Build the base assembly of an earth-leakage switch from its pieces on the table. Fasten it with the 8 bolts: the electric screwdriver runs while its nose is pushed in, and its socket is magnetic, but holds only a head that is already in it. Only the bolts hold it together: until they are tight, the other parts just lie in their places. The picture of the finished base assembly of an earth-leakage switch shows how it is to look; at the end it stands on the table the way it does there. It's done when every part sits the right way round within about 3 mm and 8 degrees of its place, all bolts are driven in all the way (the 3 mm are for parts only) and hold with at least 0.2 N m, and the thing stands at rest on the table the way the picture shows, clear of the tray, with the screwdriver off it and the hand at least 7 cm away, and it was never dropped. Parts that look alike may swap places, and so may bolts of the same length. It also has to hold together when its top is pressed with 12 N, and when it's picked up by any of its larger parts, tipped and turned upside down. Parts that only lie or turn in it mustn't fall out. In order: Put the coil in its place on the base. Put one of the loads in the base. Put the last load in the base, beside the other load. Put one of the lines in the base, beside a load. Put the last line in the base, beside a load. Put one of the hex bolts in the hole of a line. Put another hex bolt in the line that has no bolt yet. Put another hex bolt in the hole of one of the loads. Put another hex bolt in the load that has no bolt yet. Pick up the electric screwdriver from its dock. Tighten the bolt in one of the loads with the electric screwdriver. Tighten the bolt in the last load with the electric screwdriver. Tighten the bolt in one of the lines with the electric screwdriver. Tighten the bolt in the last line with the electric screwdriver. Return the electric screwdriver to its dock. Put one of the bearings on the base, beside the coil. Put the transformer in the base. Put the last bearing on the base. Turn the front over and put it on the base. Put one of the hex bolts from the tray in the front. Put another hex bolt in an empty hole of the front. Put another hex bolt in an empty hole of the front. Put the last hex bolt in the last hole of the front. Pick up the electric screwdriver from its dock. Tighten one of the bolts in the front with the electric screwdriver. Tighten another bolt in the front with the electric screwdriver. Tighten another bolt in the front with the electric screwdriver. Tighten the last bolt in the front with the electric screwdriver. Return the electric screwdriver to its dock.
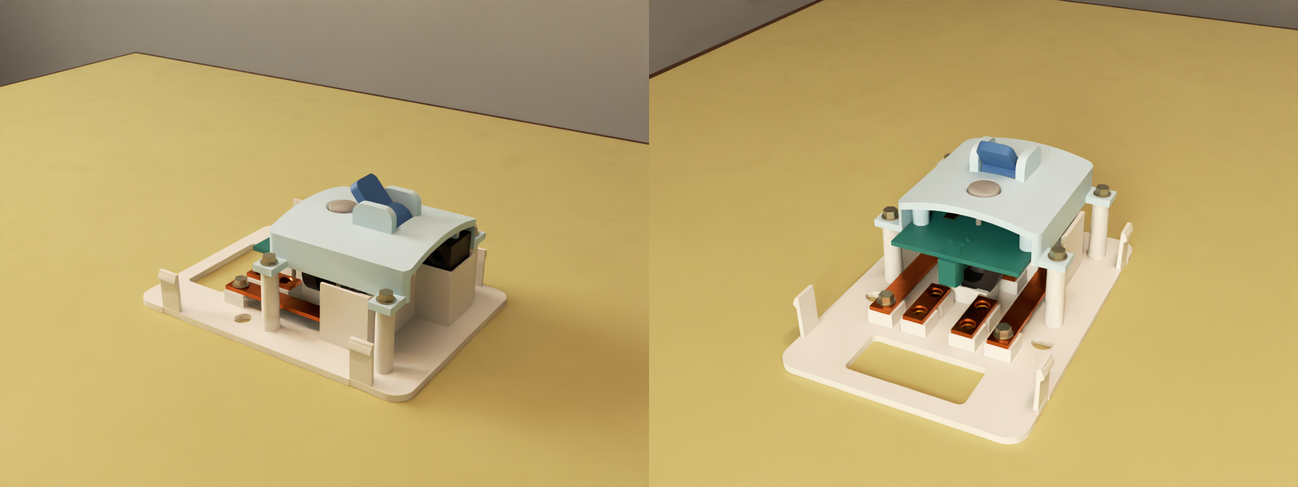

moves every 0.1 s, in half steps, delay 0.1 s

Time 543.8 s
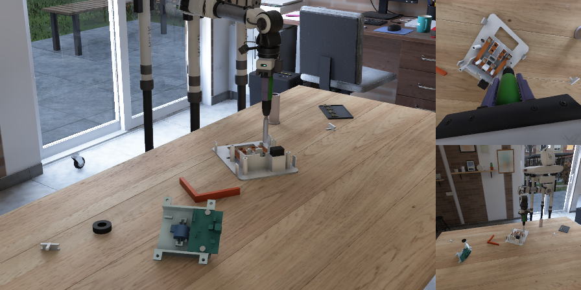C523 R537652712500600499531501595034e479589782

R480490511e481488512
R474494513
R474494513
R479496513
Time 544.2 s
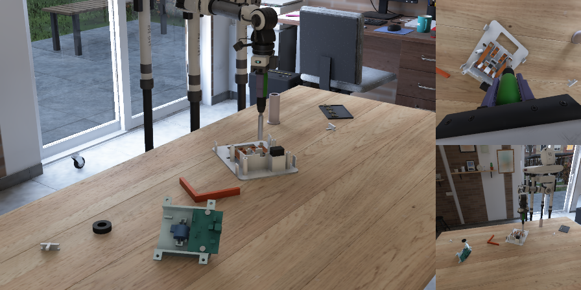C523 R531650715500600499531501595034e474587785

R483496509
hold
hold
R500498500
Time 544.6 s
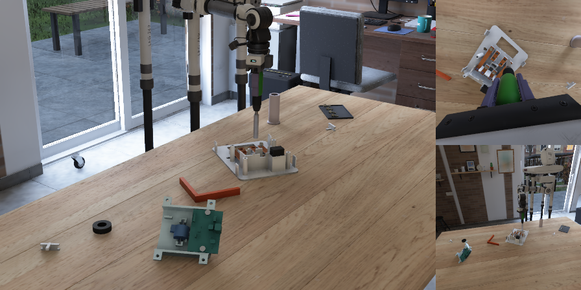C523 R529650716500600499531501595034e472587786

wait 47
R503498499
R506500497
R509502496
R509504496
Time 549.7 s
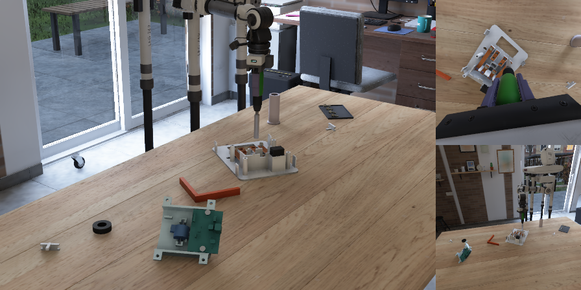C523 R530650716500600499531501595034e473587786

R511502497
R511502497
R508502498
R506502497
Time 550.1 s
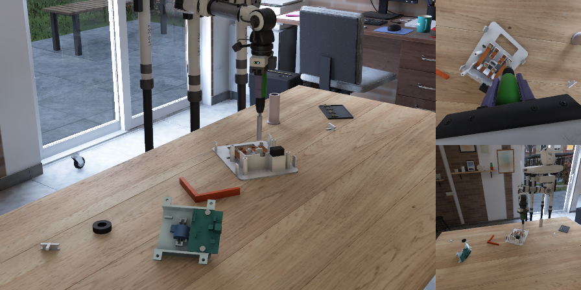C523 R532651715500600499531501595034e475588785

R506504497
R505506499
R503506499
R500506500
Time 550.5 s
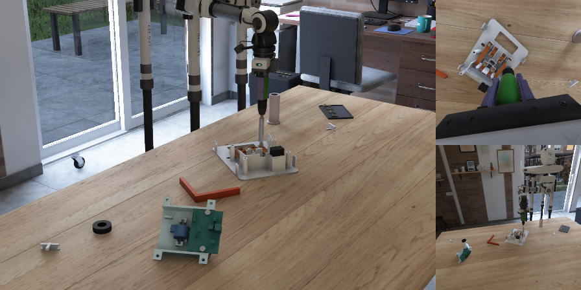C523 R533653714500600499531501595034e476589784

R500506500e502498501
R500504500
R500502500500488500500
R500502500500472500500
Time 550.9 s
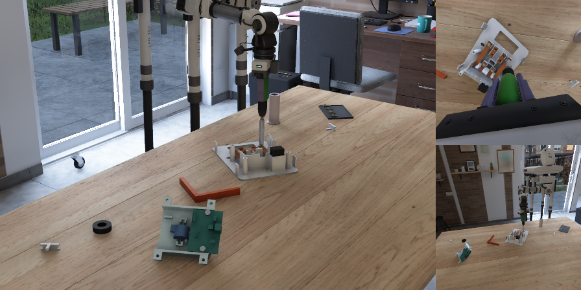C523 R534654714500600499530501595034e476589784

R500502500500464500500
R500504500500464500500e498502499
R500504500500464500500
R499504502500462500500
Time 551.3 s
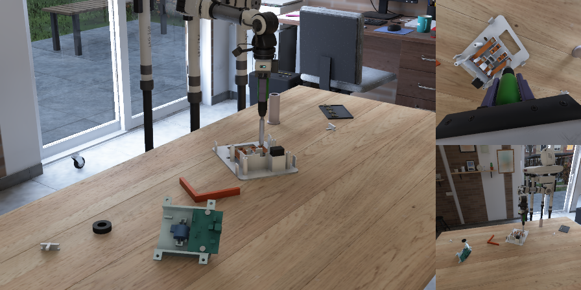C523 R534654714500600499505501600034e475590784

R499504502500462500500
R500502500502464501500
R500504500502464501500e503500499
R498504499500462500500
